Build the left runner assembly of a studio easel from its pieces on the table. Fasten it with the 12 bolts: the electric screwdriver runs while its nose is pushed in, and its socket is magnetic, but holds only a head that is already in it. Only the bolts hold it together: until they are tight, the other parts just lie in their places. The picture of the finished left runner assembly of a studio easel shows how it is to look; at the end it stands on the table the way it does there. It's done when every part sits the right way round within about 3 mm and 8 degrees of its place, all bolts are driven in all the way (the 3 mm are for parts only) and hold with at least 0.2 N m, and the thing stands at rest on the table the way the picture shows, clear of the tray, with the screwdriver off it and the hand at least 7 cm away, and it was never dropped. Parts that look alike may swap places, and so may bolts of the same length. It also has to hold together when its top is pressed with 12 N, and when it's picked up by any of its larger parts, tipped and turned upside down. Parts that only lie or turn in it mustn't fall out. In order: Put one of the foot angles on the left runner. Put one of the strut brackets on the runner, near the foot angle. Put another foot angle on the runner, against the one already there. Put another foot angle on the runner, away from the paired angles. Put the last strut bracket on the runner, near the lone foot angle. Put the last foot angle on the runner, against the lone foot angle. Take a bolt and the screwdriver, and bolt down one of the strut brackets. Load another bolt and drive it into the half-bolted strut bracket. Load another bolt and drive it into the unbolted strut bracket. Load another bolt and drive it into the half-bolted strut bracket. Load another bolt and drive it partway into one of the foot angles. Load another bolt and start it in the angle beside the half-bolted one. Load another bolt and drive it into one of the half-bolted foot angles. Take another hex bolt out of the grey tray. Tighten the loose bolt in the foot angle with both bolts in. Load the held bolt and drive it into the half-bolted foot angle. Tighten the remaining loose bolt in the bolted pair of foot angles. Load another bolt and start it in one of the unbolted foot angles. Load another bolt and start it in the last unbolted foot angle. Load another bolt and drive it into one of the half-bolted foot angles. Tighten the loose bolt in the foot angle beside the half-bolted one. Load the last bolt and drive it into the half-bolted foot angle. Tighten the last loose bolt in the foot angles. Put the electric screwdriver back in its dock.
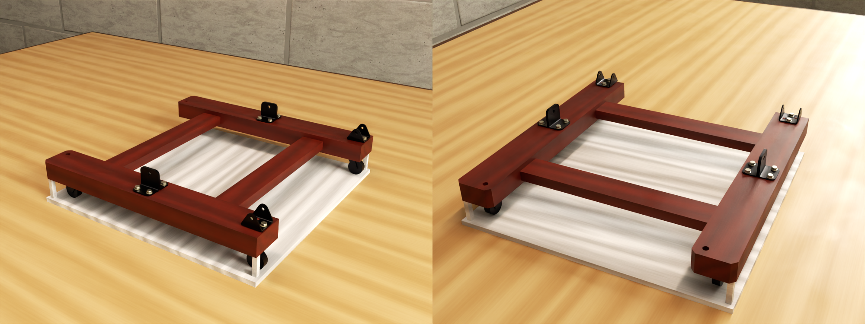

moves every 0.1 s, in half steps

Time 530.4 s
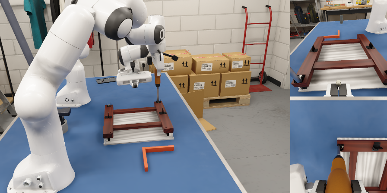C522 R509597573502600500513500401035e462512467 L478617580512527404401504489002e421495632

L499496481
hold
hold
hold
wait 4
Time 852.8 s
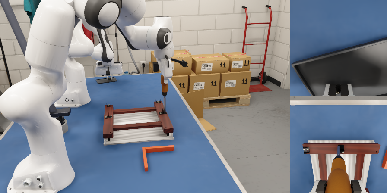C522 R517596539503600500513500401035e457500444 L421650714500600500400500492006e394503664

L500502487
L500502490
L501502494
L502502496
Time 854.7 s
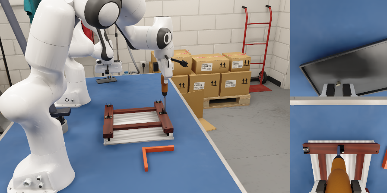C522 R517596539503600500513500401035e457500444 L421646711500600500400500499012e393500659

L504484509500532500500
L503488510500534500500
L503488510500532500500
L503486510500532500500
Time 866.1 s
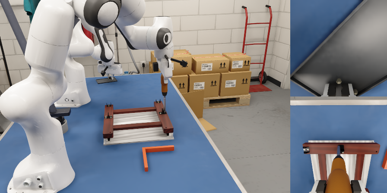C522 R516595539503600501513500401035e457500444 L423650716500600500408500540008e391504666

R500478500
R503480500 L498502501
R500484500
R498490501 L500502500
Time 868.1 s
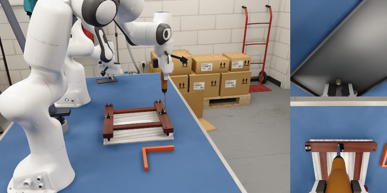C522 R516591539503600500513500401035e455499443 L423650716500600500408500540008e391505666

hold
hold
hold
hold
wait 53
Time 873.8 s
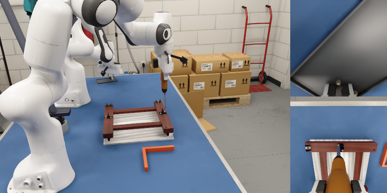C522 R516591539503600500513500401035e455499443 L423650716500600500408500540008e391505666

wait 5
R500496500
R500490500 L500502500
R500482500 L500500500
R500478500 L500498500
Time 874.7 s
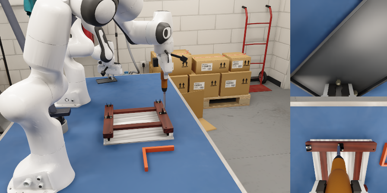C522 R516590539503600501513500401035e454498443 L423650716500600500408500540008e391505666

R498476504
R492476509
R483476517 L500500500500500500492
R469472533
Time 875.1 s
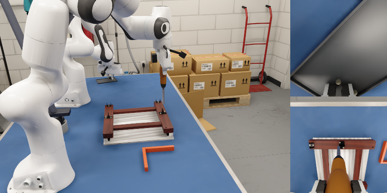C522 R515585541503600501513500401035e452497444 L423650716500600500408500540008e391505666

R456466545
R444460556
R441458558
R439456562
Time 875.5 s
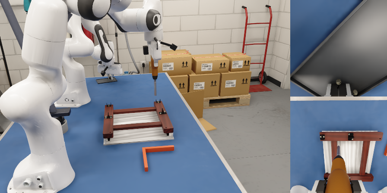C522 R504577552503600500513500401035e449496448 L423650716500600500408500540001e391505666

R438456564 L500498500
R438460564e503508525 L502492499
R436464562 L507480492497498500500
R439470562 L519468479494498499500
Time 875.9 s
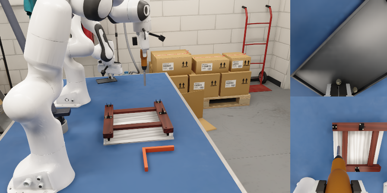C522 R491569565503600500512500401035e448497454 L423648716500600500408500539002e391503664

R441476561501498502500 L533462463489496498500
R451490551 L548462447482494499500
R461500539500500500500 L560468433476492498500
R475508523 L567476426476492498500e508486477
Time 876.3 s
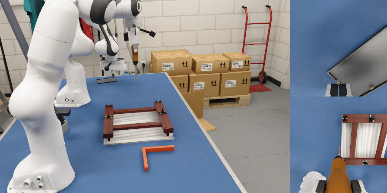C522 R481566576502600500513500401035e450500461 L431641707501600491407504536002e391498656

R486508511 L570482423474490499500
L572486422474490499500
L572484422473492497500
L569484422472492499500
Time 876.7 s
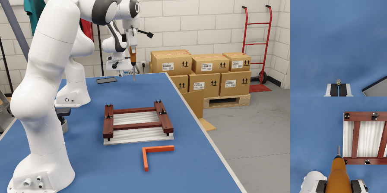C522 R478568578503600500513500401035e450500462 L447637689504596472404511526002e394496653

L569484424473492500500
L569486424473492500500e509506508
L569484424474492499500
L570482426473490500500
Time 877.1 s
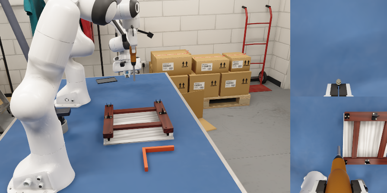C522 R478568578503600500513500401035e450500461 L459634675505590457403514519002e397497653

L567482426474492502500e508514521
L563484421473492500500
L557484416473492500500
L548482410474492502500
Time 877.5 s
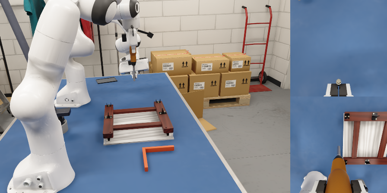C522 R478568578503600500513500401035e450500461 L474630656507579439402516508002e399499657

L537482405474492502500
L525484399472492503500e500512517
L514486395472494503500
L506484394472494503500
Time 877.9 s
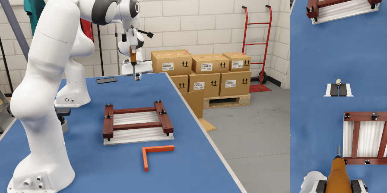C522 R478568578503600500513500401035e450500461 L480627635509567426401514500002e400501659

L502480394472494503500e496512518
L500480396474494505500
L498480397474494505500
L495482399474496505500e500530537
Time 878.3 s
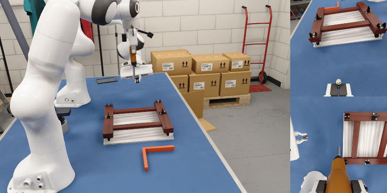C522 R478568578503600500513500401035e450500461 L480622613511552415401510494002e400503663

L494482400474496505500
L494484398474496505500
L495484399474496505500
L495484406475496506500
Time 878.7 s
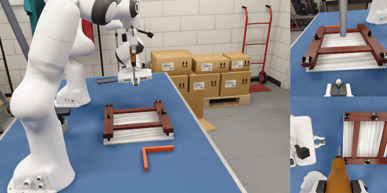C522 R478568578503600500513500401035e450500461 L479619591512536407401505489002e403512672

L495484419479498505500
L497488442485498503500
L501492467491498502500
L500496487
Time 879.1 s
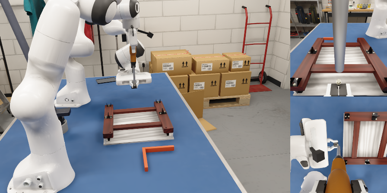C522 R478568578503600500513500401035e450500461 L478616579512525404401500487002e408520677

hold
L500500500
hold
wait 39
Le514470472
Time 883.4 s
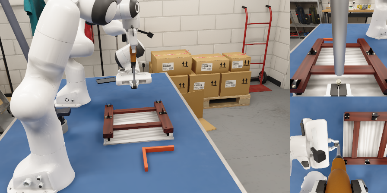C522 R478568578503600500513500401035e450500461 L478616578512525404401500487002e408520677

Le526442441
Le531432425
Le529438419
L500500500e530444416
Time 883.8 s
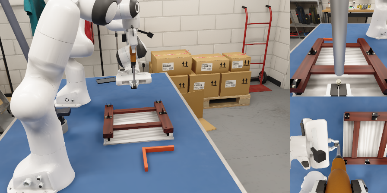C522 R478568578503600500513500401035e450500462 L478616578513525404401500487002e413508663

Le527452415
Le524460418
Le522468422
Le517478435
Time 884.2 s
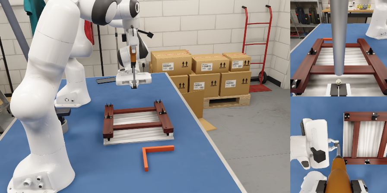C522 R478568578503600500513500401035e450500462 L478616578512525404401500487002e418499645

L500500500
hold
hold
hold
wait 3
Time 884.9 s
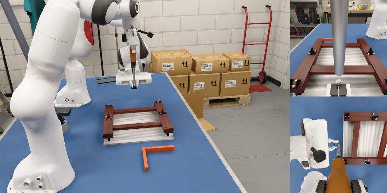C522 R478568578503600500513500401035e450500461 L478616578512525404401500487002e419497641

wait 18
R500504500
R500510497
R502514496503500500500
R502514496
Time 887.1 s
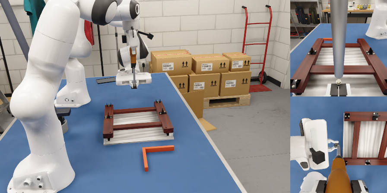C522 R478570578503600501513501401035e450500461 L478616578512525404401500487002e419497641

R500512497
R500508500
R500506500
R500504500
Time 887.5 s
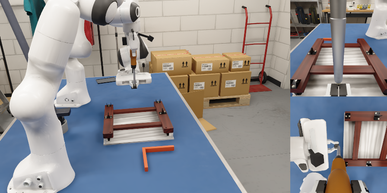C522 R478572577502600501513501401035e450500461 L478616578512525404401500487002e419497641

R500502500
R500502500
R500502500
R500506500
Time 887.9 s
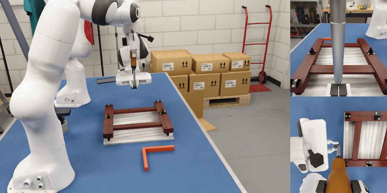C522 R478572577503600501513501401035e450500461 L478616578512525404401500487002e419497641

R500508500
R499510498
R500512500
R500512500 L502498499
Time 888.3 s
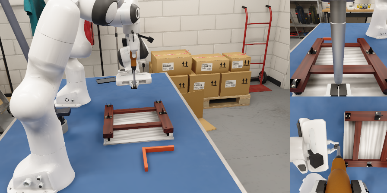C522 R478573577503600502513501401035e450500461 L478617578512525404401500487001e419497642

L500498497489500498500
R500510500 L500496497478500497500
L500496497469500495500
L502496496466500495500
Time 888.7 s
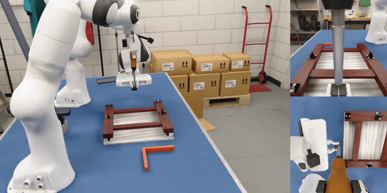C522 R478574577503600501513501401035e451501461 L478617577513515402401501487001e423504651

R500508500 L500496497473500497500
hold
R500506500
R500502500
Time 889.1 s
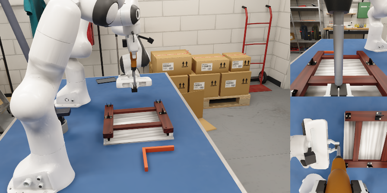C522 R478574578503600501513501401035e451501461 L478616577512500401401500488002e425510658

hold
hold
hold
hold
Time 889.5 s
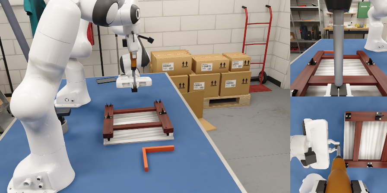C522 R478574578503600502513501401035e451501461 L478616577512501401401500488001e425510657

hold
hold
hold
hold
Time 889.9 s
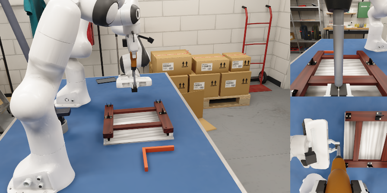C522 R478574578503600502513501401035e451501461 L478616577512501401401500488002e425510657

hold
hold
hold
hold
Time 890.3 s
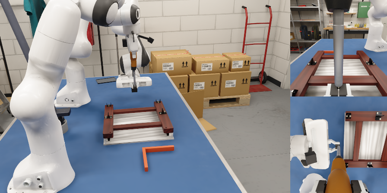C522 R478574578503600502513501401035e451501461 L478616577512501401401500488002e425510657

hold
hold
hold
hold
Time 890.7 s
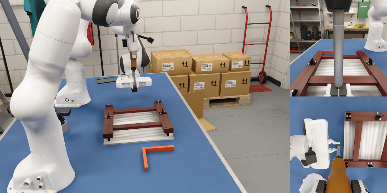C522 R478574578503600502513501401035e451501461 L478616577512501401401500488002e425510657

hold
hold
hold
hold
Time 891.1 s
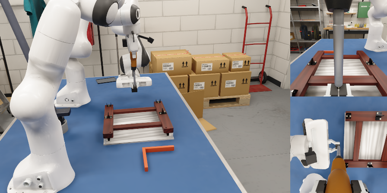C522 R478574578503600502513501401035e451501461 L478616577512501401401500488002e425510657

L500500500499500498514
L500500500499500498510
hold
L500496500
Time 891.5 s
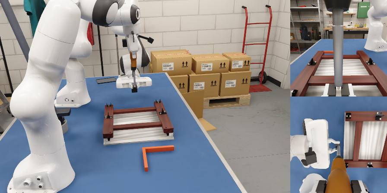C522 R478574578502600502513501401035e451501461 L478617577512500401401501488012e426510658

L500498500
hold
R500494500
R500488500e505502496
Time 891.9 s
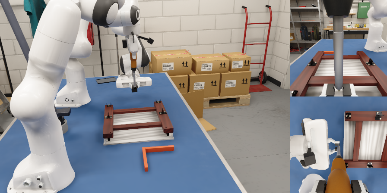C522 R478575577503600501513501401035e451501461 L478616577512500401401501488012e425510658

R503484498 L499500506
R507482492 L498502514501500502500
R517484480 L497502532504500502500
R531488465 L495504554510500503500
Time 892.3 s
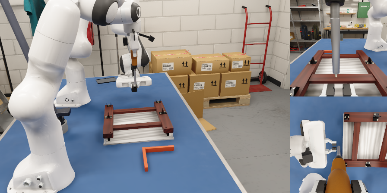C522 R480572575503600501513501401035e450500459 L478616580512501401401500488012e424509657

R546498448 L496506575517500503500
R555510437 L498508588524500505500
R558520430 L503510598526500505500
R558522427498500501500 L504510599528500507500
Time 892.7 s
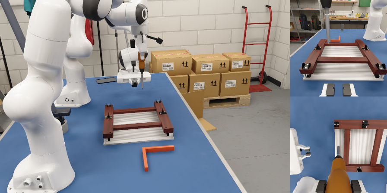C522 R491574563502600502513501401035e447496452 L477618598513517402401499487012e418502652

R561522428497500500500e495490469 L503512602529500506500
R563522426 L503514602529500506500
R559526432 L503516605529500506500
R554530435 L500516604530500507500
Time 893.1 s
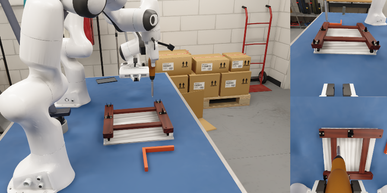C522 R504579548502600501514501401035e446494446 L478621620512537408401497486012e414498649

R544534448497502500500 L496516605532500506500
R531536465 L493516605531498505500
R517536483 L488516601529498506500
R507534492e521510495 L481518596529498506500
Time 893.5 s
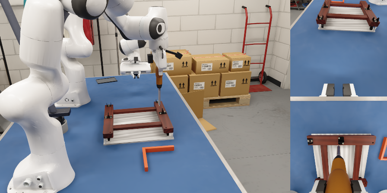C522 R511587539502600500513499401035e449495444 L476624642511557418401496484012e411497648

R499526498 L469518593532500506500
R499516498 L455516590532500506500
R500508500 L447512586529498506500
L439514582529498506500
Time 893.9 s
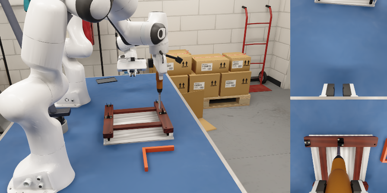C522 R511591539503600500513499401035e451497444 L468627661509573432402496483012e408495646

L435512580532498506500
L433512577532498506500
L432510580530500507500
L431512578530500507500
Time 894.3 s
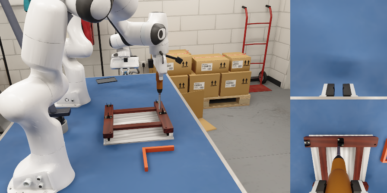C522 R511591539503600500513499401035e451497444 L454630678506586450402496481012e404493644

L434512579532498506500e478496501
L433512574531498505500
L430514577531498505500
L427514576531498505500
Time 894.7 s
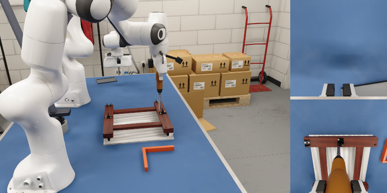C522 R511591539503600500513499401035e451497444 L440632695504595470402497479012e400493645

L425514577529498506500
L428514578532498506500
L433516574529498506500
L445520563525498504500
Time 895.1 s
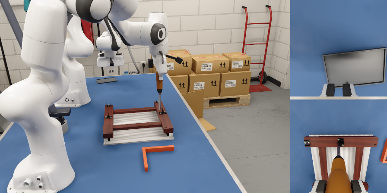C522 R511591539503600500513499401035e451497444 L426634710501599488403499477012e398494649

L458520548520498503500
L474518529512500503500
L488512514
L495506504503500500500
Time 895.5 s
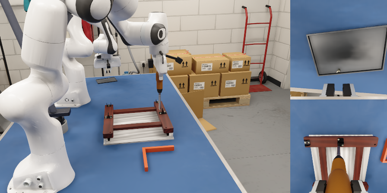C522 R511591539503600500513499401035e451497444 L418638719499600499403499476012e397497654

hold
hold
hold
hold
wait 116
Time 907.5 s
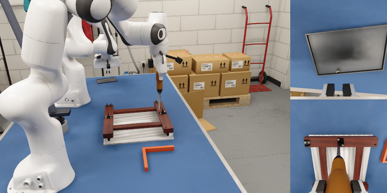C522 R511591539503600500513499401035e451497444 L418638719500600500403500476012e397497654

R500502500 L500504500
R499508498502500499500 L500510500500502500500
R499512498 L500522500500506500500
R499510498 L500530500500508500500
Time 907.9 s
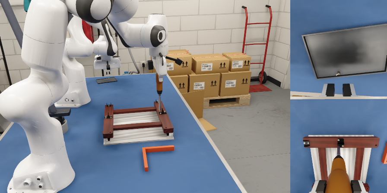C522 R511593539503600500513500401035e452497444 L418642719500600500402500479012e398498656

R500506500 L500534500500508500500
R502504499 L500532500500506500500
R502502499 L500526500502504499500
R500502500 L500516500
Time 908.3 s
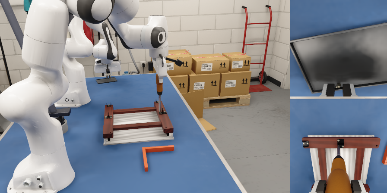C522 R511594538503600500513500401035e452497444 L418648719500600500402500483012e399502661

R500502500 L500508500
R500504500 L500506500
R500504500
L501504502
